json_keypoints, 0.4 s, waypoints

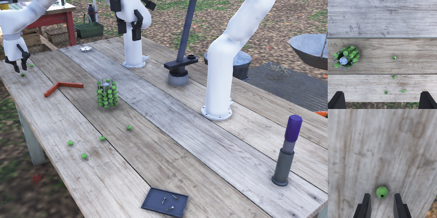R 616 -536 54, 0 1 -100, 97 26 0, 30. L 355 164 346, 0 0 -100, 0 100 0, 89. Camera 860 1068 644, -50 -70 -51, -81 59 0
{"right": {"points": [616.3, -537.2, 173.9, 591.6, -542.6, 54.0, 640.0, -529.7, 53.9]}, "left": {"points": [355.5, 164.3, 466.1, 355.4, 218.9, 346.1, 355.4, 109.9, 346.1]}}

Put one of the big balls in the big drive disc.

{"right": {"points": [615.7, -537.5, 148.5, 591.2, -543.0, 28.5, 639.6, -530.0, 28.5]}, "left": {"points": [355.4, 164.4, 466.2, 355.3, 219.0, 346.2, 355.3, 110.0, 346.2]}}
